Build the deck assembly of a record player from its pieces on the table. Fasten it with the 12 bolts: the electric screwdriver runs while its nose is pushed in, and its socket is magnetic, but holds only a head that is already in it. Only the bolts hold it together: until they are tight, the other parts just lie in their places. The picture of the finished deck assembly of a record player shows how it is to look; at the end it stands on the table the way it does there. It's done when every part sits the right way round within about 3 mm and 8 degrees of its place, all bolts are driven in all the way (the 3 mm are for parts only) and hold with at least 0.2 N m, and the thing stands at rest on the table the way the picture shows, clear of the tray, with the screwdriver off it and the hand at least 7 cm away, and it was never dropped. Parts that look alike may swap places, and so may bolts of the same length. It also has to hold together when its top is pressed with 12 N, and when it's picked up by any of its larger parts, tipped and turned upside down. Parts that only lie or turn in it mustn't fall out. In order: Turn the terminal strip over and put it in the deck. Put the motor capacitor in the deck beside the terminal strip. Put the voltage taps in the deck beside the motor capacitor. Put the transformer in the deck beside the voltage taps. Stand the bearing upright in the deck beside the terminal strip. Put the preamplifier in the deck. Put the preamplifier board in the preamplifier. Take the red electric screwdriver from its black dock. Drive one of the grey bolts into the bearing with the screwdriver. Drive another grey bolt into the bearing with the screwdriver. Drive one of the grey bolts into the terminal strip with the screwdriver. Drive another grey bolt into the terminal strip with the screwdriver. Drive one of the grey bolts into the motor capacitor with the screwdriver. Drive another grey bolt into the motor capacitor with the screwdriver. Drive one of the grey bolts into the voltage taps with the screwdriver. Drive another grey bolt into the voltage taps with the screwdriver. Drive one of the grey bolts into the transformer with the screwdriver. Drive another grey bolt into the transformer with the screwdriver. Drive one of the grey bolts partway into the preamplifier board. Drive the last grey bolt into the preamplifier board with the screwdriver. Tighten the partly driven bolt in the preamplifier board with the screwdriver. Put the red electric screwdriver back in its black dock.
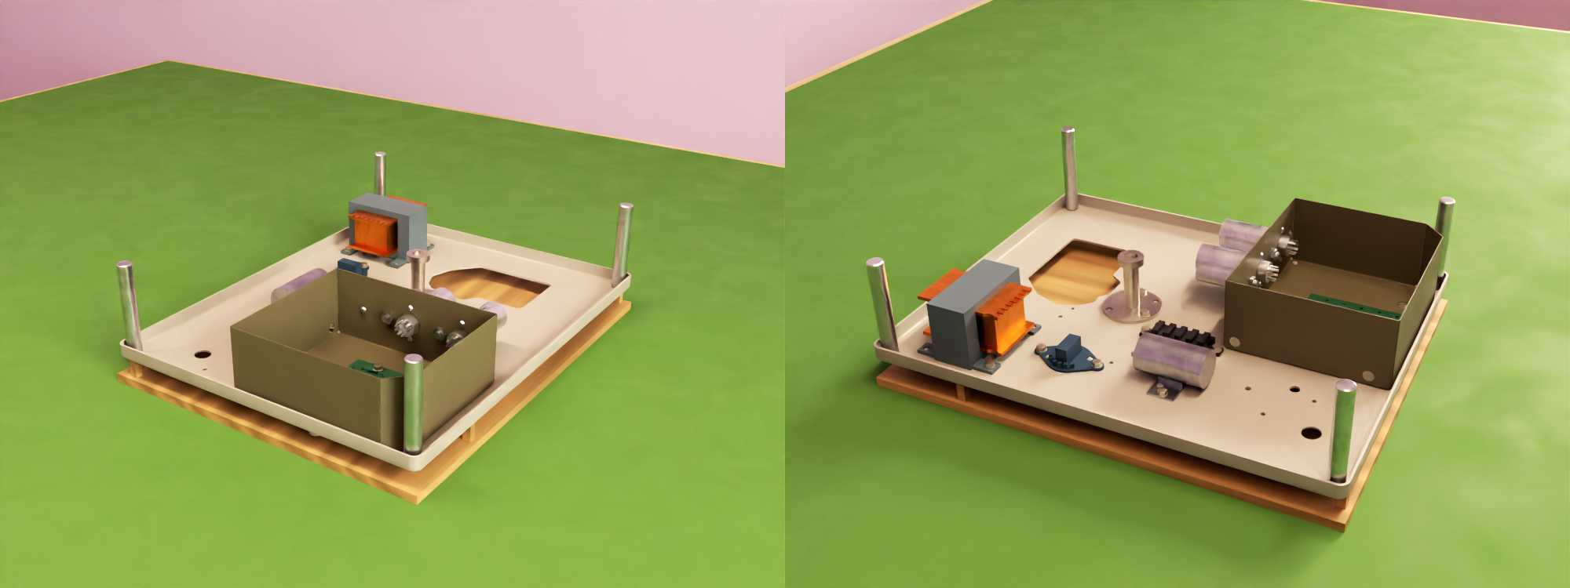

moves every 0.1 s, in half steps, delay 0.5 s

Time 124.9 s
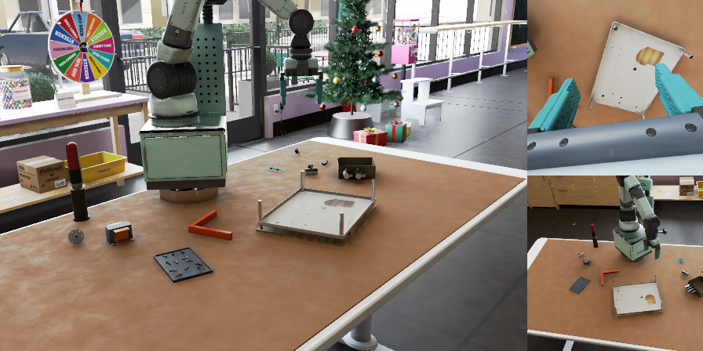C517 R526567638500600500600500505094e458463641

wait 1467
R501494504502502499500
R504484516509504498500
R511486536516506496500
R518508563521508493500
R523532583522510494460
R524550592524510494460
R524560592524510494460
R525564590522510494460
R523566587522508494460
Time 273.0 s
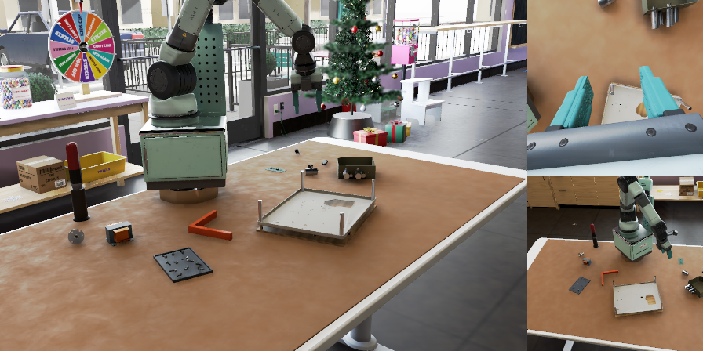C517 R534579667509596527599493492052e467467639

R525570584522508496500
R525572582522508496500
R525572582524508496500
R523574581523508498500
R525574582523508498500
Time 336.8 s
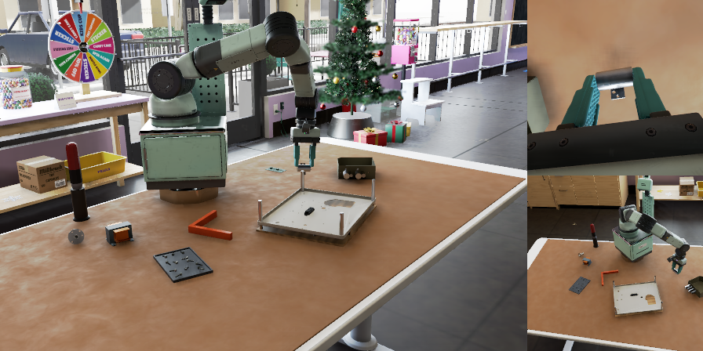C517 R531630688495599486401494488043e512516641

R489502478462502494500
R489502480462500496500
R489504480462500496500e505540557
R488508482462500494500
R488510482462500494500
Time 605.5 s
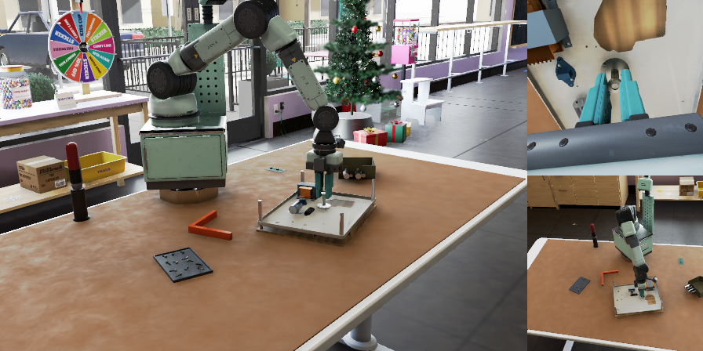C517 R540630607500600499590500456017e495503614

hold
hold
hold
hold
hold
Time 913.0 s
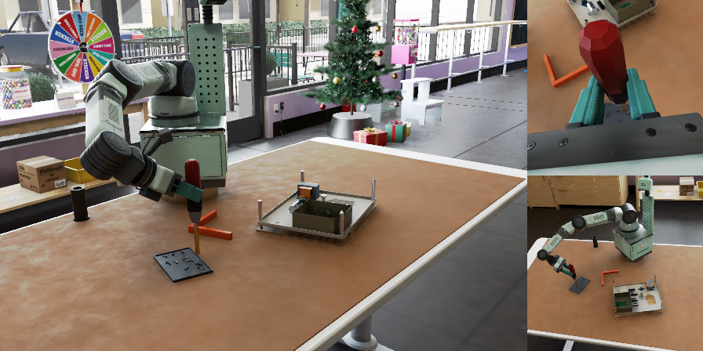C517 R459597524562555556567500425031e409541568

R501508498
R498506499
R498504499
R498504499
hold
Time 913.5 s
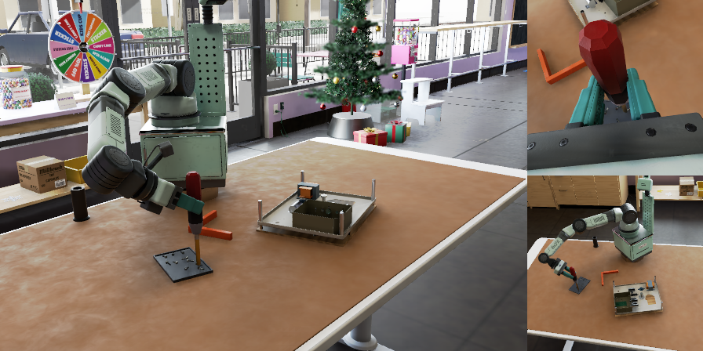C517 R459604524562555556567500425031e410546567

R500502500
R500504500500504500500
R500504500500510500500e471492507
R498502499500518500500
R499502498500526500500
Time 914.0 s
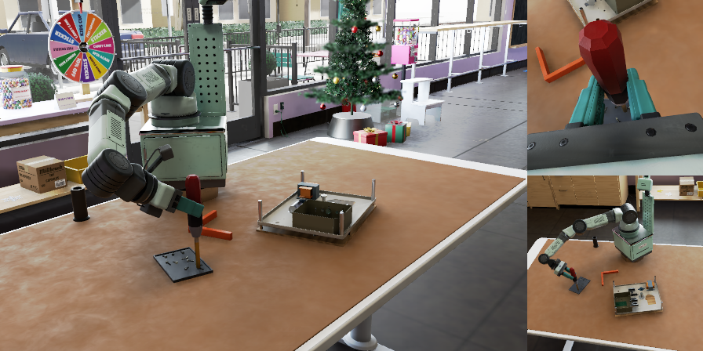C517 R459605523562555556567500425031e411548567

R497500497500530500500
R497502497500532500500
R497502497499534502500
R497502497499534502500
R495500495499532502500
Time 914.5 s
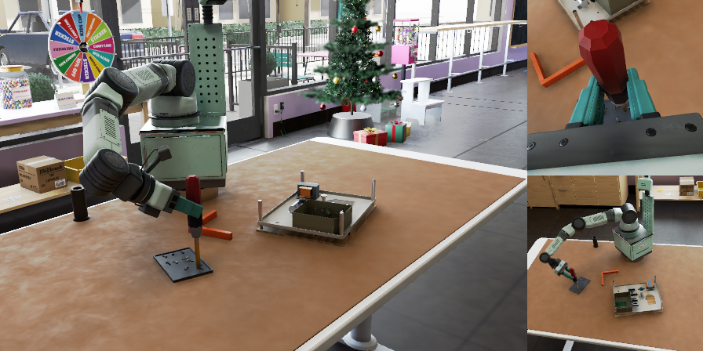C517 R459605523567554550560500420031e406546568

R495502495501532502500
R495502496501534502500
R495502496499532502500
R495502496499532502500
R495502496499532502500e463482527
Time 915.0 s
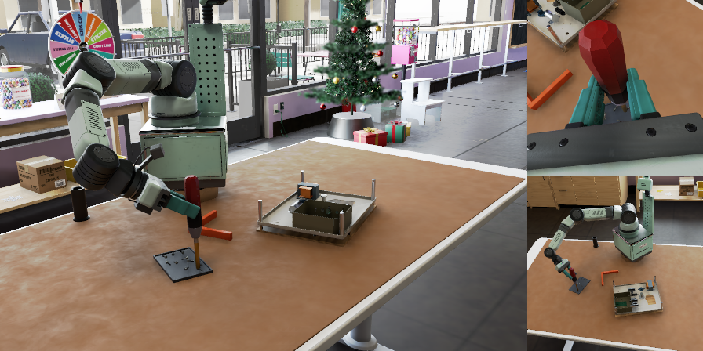C517 R458605522579554529534500406031e391537574

R495502496499530502500
R497500497499524502500
R499500498501514502500
hold
R500500500500502500500
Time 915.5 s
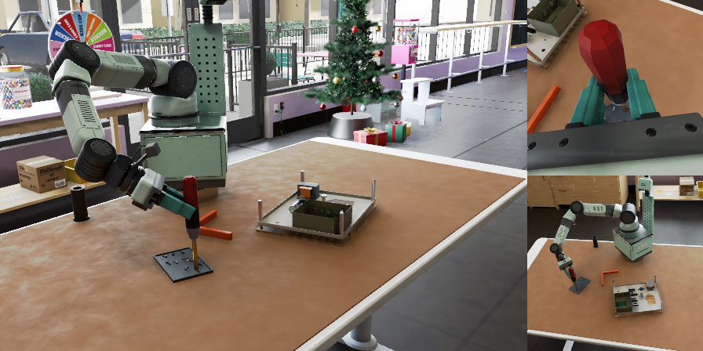C517 R457605521584554505506500400031e381530580

R500498500
R500496500
R500492500
R503486503498498501500
R506480508493496502500
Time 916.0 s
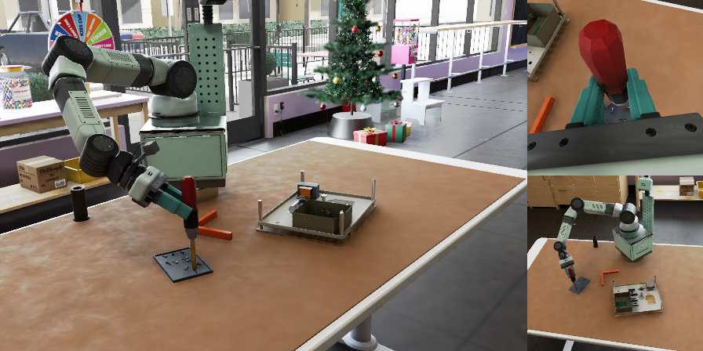C517 R457605521583555493491500400031e376527584

R508482517486490506500
R510488530481486509500
R513494537476482512500
R512498541473480513500
R510502540471480515500
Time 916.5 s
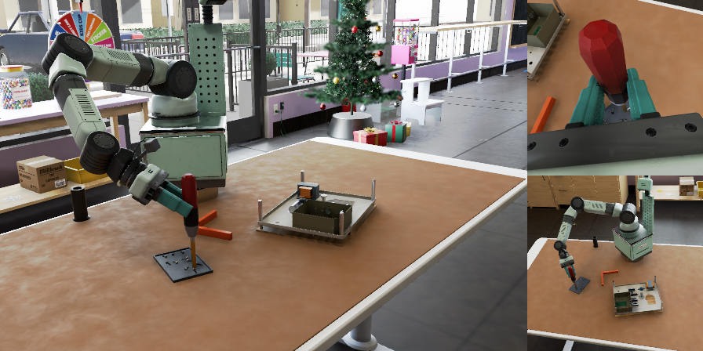C517 R457603521583555493492499400031e376526585

R508506540473478515500
R506508539473478515500
R505510543473476515500
R503512542475478514500
R500514537477478514500
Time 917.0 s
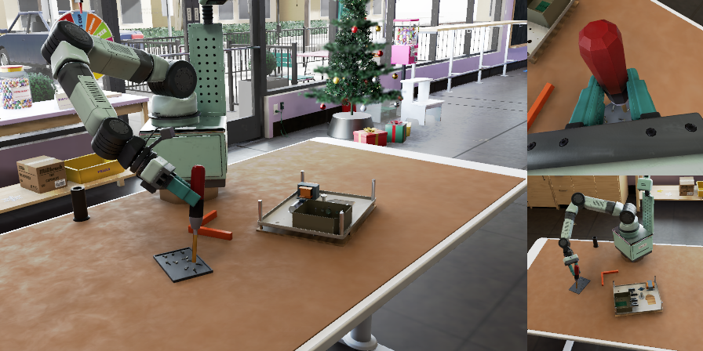C517 R460602530578562492507479403031e376519588

R496516536475476516500
R494516536475474516500
R492518537477474514500
R490518535479474515500
R487518532479474515500
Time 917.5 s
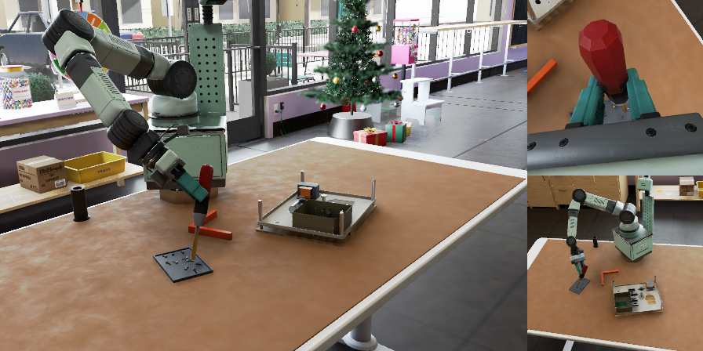C517 R462605540570571491530459414031e376512590

R485520531479474517500
R484520529479474517500
R484520527479472515500
R481518524479472515500
R477520523481472517500
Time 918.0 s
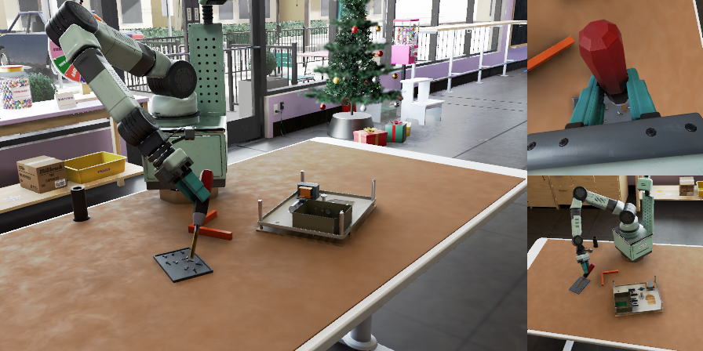C517 R460610549562578490554449434031e379507592

R476518520483472518500
R474518518483472516500
R475516516483470516500
R473516513483470516500
R472514511485470517500
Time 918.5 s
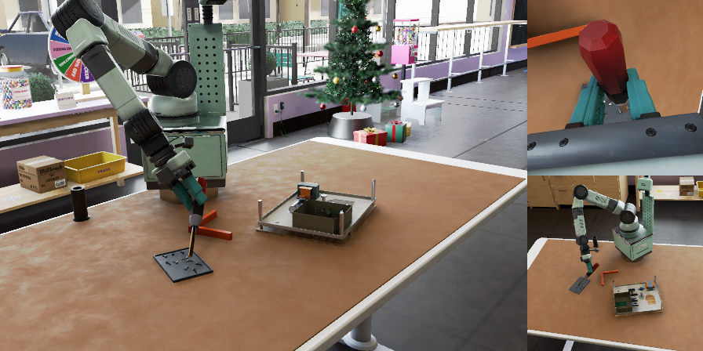C517 R456615556552584489575448460031e383502592

R469514508485470517500
R469514506485468517500
R470512502487468517500
R469512500487468517500
R469510498487470517500
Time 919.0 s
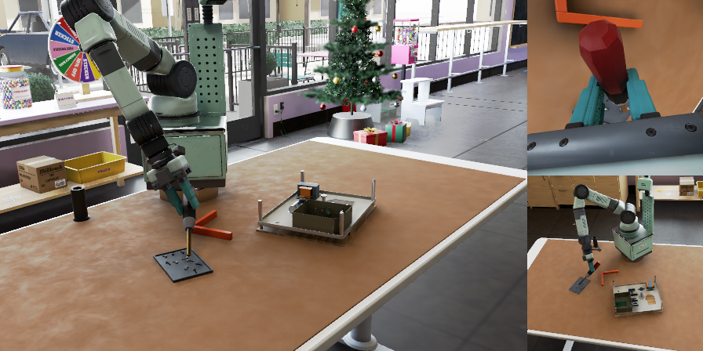C517 R449620561542590488589457489031e390497591

R471508494489470518500
R472506490489470518500
R478506488492474514500
R489506487495482509500
R494504490496490505500
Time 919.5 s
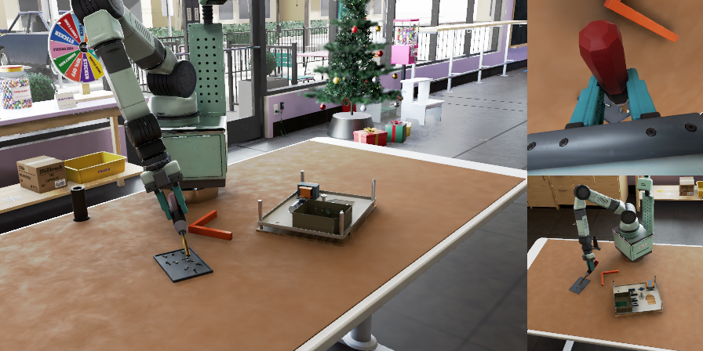C517 R441624562532594487594471520031e397494590

R499502496
hold
hold
hold
hold
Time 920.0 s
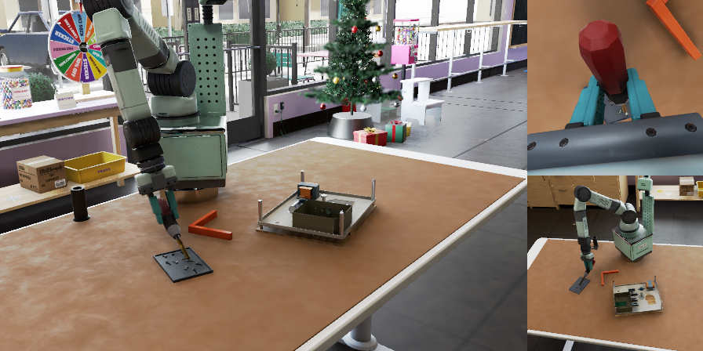C517 R436626559523596487589484542031e404493588

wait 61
R504500495
R507502490
R509504484
R509504482
R509504482
R509504484
R508504488
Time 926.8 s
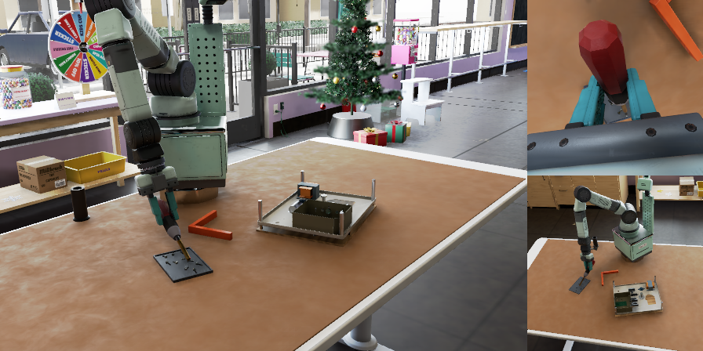C517 R436627558523596486589485543031e405493587

R507504490
R504502493
R502500494
R502498494
R504498495
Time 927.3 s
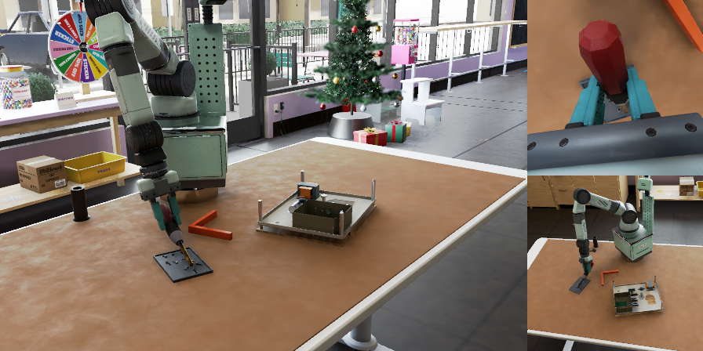C517 R438628554523596486589485543031e406496585

R504498495
R504498493
R502498492
R502496494
R502496494
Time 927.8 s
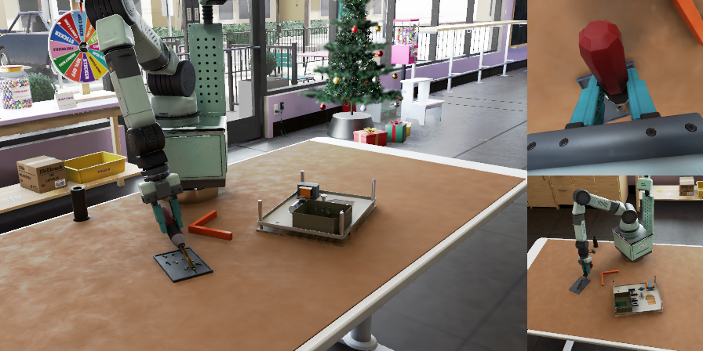C517 R439629552523596486589485543031e406497584

R502496494
R501498496
R502500499
R502502499
R501502498
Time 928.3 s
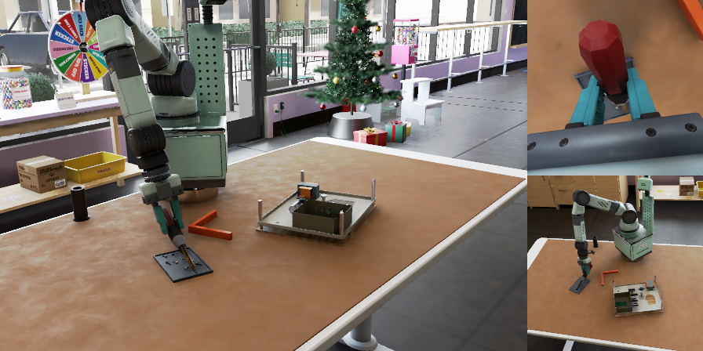C517 R440629550523596486589485543031e406498584

hold
R500500500
hold
R501498498
hold
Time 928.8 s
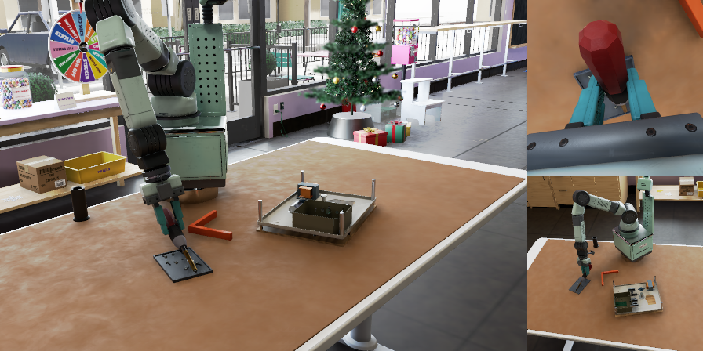C517 R441629549523596486589485543031e406498583

R501496498
hold
hold
R499496502
R496496505
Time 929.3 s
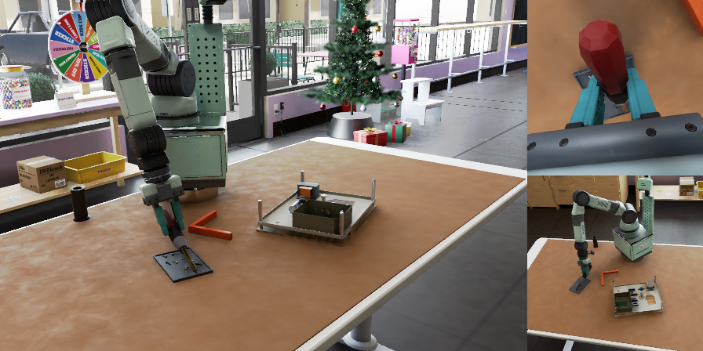C517 R441630549523596486589485543031e407498583

R492494512
R491492516
R490488520
R487488523
R486488521
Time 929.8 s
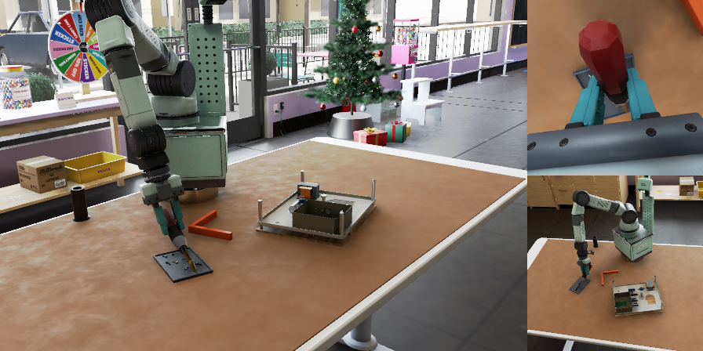C517 R441629549523596486589485543031e406498583

R488492520
hold
hold
R500498500
hold
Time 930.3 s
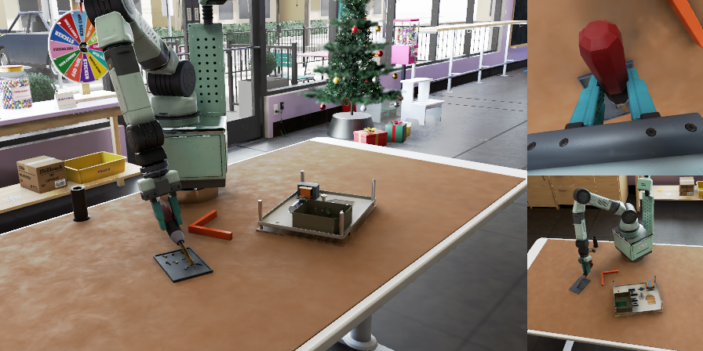C517 R438627553523596486589485543031e406495586

hold
hold
hold
hold
hold
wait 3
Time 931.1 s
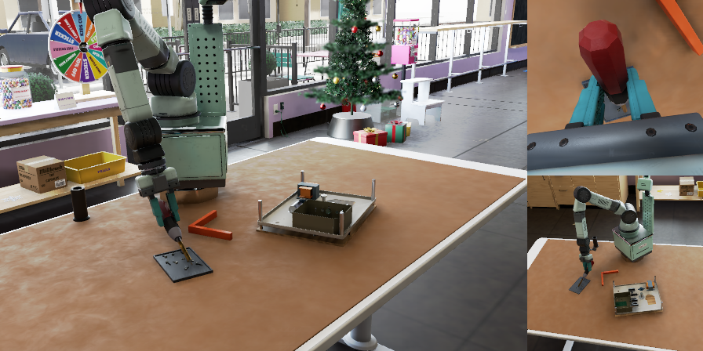C517 R437626556523596486589485543031e405494587

hold
hold
hold
hold
hold
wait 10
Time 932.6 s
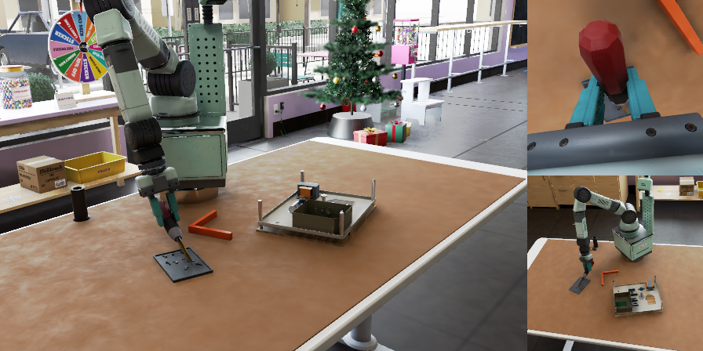C517 R437626556523596486589485543031e405494587

hold
hold
hold
hold
hold
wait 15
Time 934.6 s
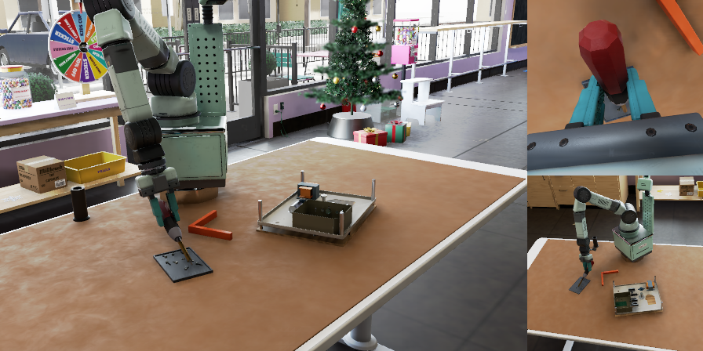C517 R437626556523596486589485543031e405494587

hold
hold
hold
hold
hold
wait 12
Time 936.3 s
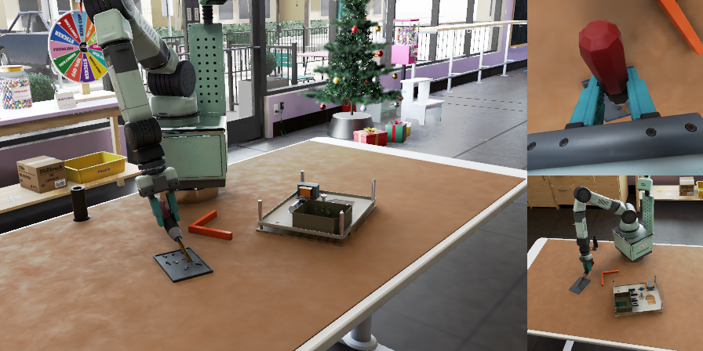C517 R437626556523596486589485543031e405494587

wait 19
R502490501502500501500
R508468502508502500500
R520446510515506500500e463480529
R539430523521510500500
R558424539525512499500
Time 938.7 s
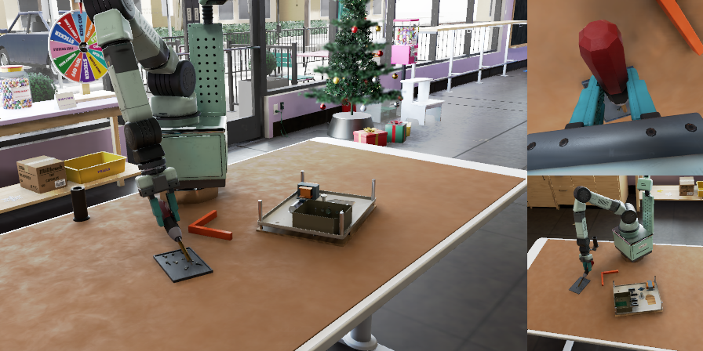C517 R437626556523596486589485543031e405494587

R572424549529512500500
R577434552531510500500
R584440556531510500500
R584446556529512500500
R588448558529512502500
